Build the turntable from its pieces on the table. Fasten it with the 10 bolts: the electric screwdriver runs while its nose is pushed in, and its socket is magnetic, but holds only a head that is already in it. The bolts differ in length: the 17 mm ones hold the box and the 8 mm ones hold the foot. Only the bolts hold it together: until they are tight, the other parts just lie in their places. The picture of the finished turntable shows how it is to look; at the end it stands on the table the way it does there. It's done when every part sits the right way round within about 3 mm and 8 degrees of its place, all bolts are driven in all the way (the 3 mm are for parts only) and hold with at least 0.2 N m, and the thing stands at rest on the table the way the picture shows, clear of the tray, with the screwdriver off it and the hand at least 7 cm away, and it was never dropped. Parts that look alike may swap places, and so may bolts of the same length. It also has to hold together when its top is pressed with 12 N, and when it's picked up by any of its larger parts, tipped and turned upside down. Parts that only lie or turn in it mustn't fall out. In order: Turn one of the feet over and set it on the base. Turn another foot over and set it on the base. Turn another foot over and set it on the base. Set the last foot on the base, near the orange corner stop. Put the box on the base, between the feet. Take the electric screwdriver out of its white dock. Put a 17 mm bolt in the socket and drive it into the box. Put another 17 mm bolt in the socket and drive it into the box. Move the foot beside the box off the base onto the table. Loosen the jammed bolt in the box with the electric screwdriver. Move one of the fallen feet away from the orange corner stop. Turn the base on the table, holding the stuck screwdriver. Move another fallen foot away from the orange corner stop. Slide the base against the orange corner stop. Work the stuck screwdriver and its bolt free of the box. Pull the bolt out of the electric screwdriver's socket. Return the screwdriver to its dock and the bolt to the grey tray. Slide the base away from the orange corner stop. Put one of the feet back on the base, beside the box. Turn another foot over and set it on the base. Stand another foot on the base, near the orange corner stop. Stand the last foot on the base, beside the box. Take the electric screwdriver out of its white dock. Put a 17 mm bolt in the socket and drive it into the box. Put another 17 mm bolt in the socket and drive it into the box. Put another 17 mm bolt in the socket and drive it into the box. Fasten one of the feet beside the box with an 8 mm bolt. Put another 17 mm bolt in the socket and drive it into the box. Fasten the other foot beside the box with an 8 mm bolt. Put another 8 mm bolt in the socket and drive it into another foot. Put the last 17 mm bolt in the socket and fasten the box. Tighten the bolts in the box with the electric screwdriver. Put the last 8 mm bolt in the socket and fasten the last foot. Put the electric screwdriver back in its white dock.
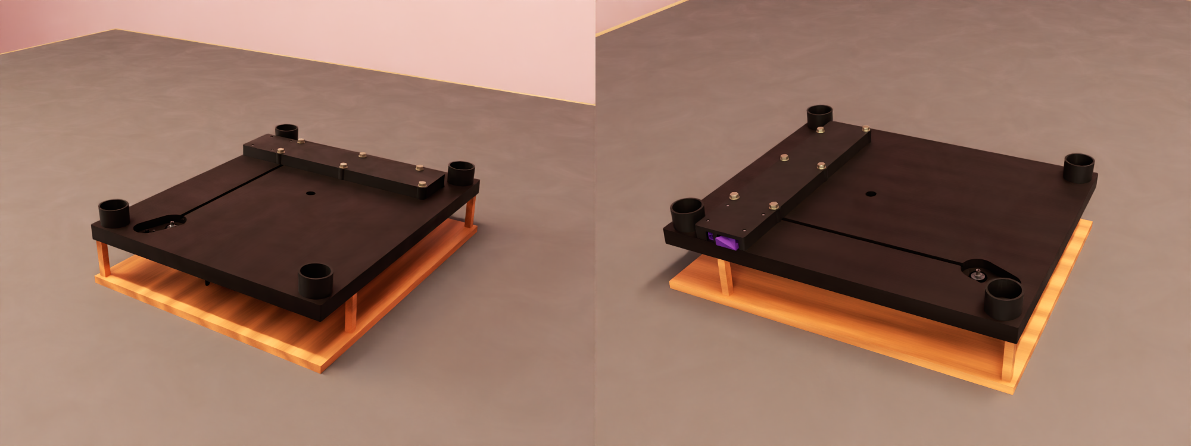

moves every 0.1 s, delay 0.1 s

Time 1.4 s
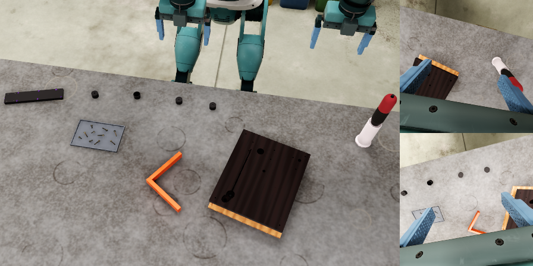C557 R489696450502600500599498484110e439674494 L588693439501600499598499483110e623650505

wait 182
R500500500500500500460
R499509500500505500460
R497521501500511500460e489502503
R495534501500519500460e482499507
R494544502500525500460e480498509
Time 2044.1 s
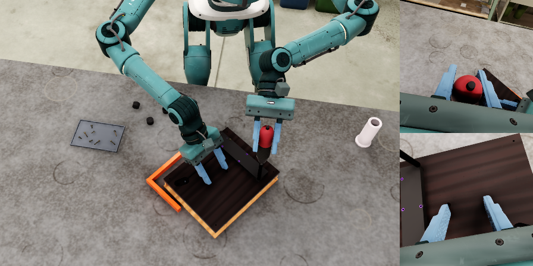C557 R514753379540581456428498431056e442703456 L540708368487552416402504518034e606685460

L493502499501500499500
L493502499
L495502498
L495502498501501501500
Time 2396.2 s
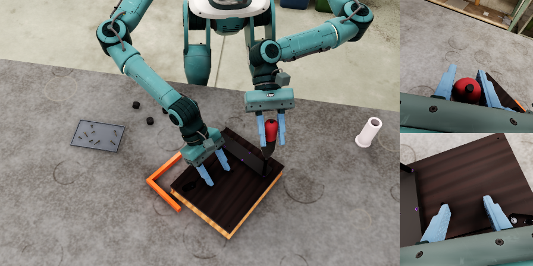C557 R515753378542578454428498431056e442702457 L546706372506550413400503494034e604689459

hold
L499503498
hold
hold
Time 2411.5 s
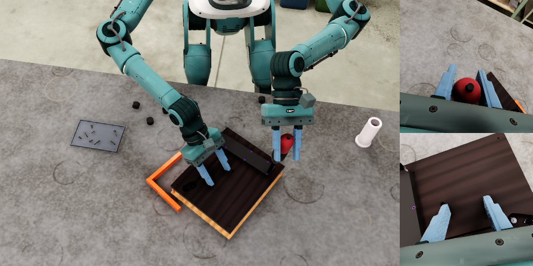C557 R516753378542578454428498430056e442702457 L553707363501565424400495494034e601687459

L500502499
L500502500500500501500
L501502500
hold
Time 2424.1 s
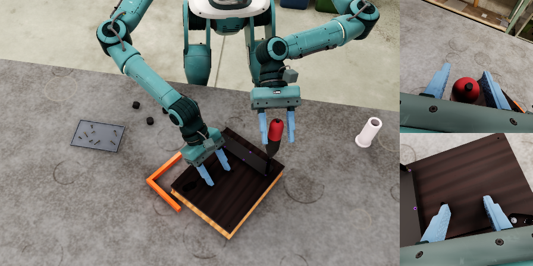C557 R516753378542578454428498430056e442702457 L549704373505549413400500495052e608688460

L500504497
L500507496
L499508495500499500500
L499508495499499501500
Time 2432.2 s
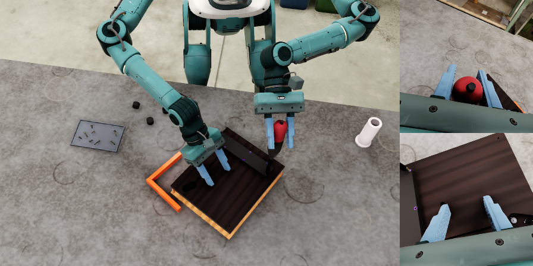C557 R516753378542578454428498430056e442702457 L551707371503551414400496494035e608690460

hold
hold
hold
hold
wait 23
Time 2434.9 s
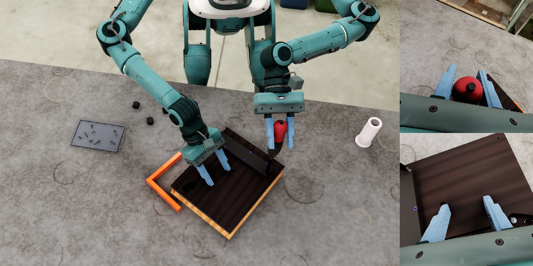C557 R516753378542578454428498430056e442702457 L551707371503551414400496494035e608690460

hold
hold
hold
hold
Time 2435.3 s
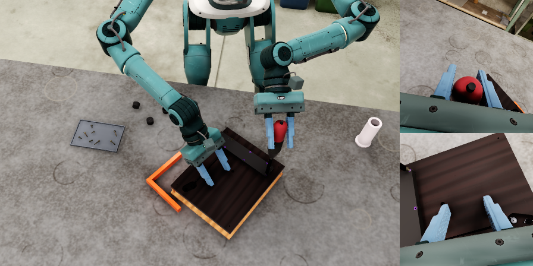C557 R516753378542578454428498430056e442702457 L551707371503551414400496494035e608690460

hold
L499502496501500500500
L498502494503500500500
L497502493503500499500
L497502493503500499500
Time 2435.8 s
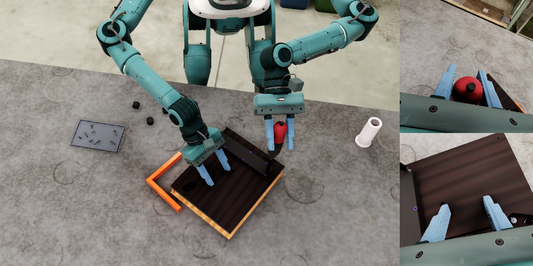C557 R516753378542578454428498430056e442702457 L550707369504553415400497494035e607689460

L497502493503500500500
L497502493503500500500
L497502493503500500500
L497502494503500501500
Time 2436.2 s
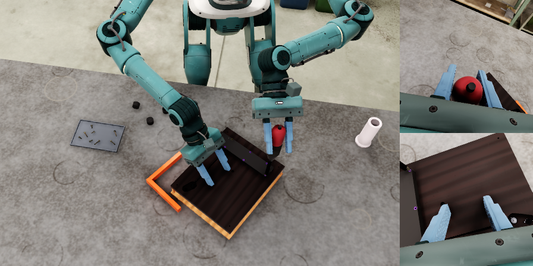C557 R516753378542578454428498430056e442702457 L549708367505558418400500494035e602687459

L497502496
hold
hold
hold
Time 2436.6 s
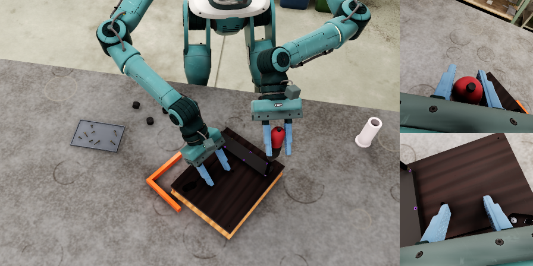C557 R516753378542578454428498430056e442702457 L549708366505559419400500494035e601687459

hold
hold
hold
hold
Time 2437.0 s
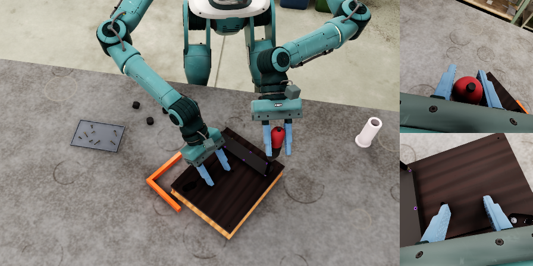C557 R516753378542578454428498430056e442702457 L549708366505559419400501494035e601687459

hold
hold
hold
hold
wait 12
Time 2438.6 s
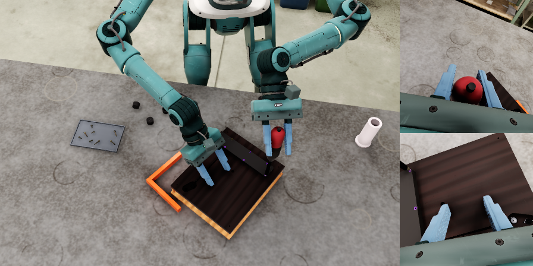C557 R516753378542578454428498430056e442702457 L549708366505559419400500494035e601687459

hold
L499501498500500501500
hold
hold
hold
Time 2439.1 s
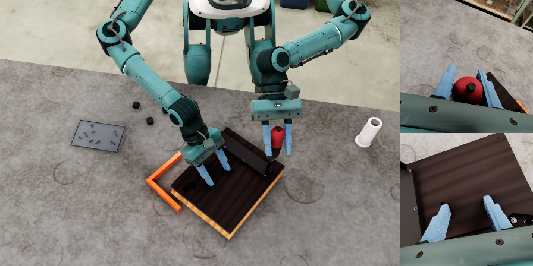C557 R516753378542578454428498430056e442702457 L549708366505559419400501494035e601687459

hold
hold
hold
hold
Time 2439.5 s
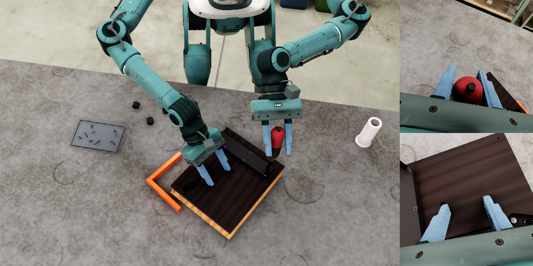C557 R516753378542578454428498430056e442702457 L549708366505559419400501494035e601687459

hold
hold
hold
hold
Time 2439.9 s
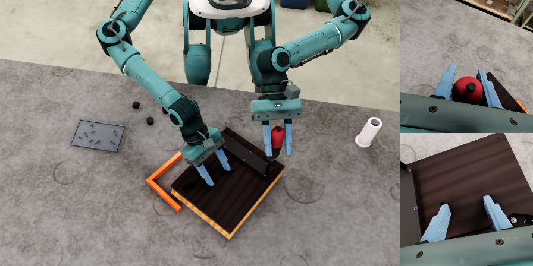C557 R516753378542578454428498430056e442702457 L549708366505559419400501494035e601687459

hold
hold
hold
hold
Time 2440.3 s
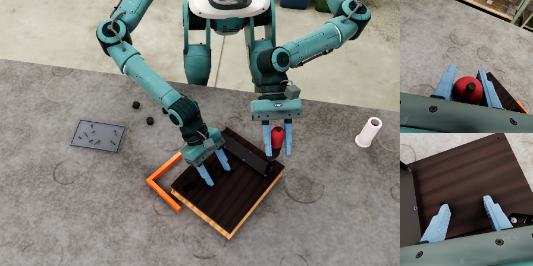C557 R516753378542578454428498430056e442702457 L549708366505559419400501494035e601687459

hold
hold
hold
hold
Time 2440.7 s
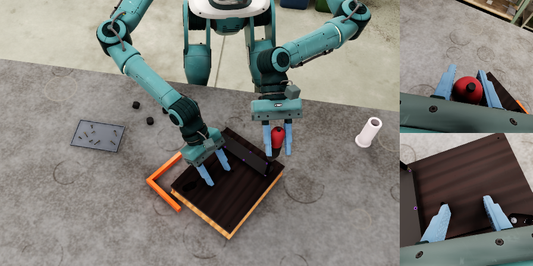C557 R516753378542578454428498430056e442702457 L549708366505559419400501494035e601687459

hold
hold
hold
hold
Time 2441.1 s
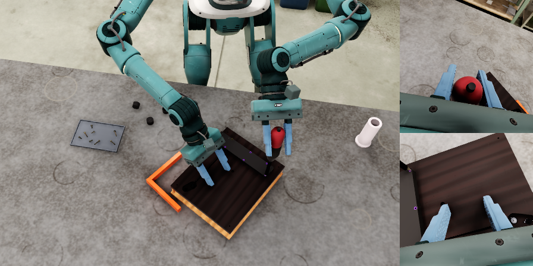C557 R516753378542578454428498430056e442702457 L549708366505559419400501494035e601687459

hold
hold
hold
hold
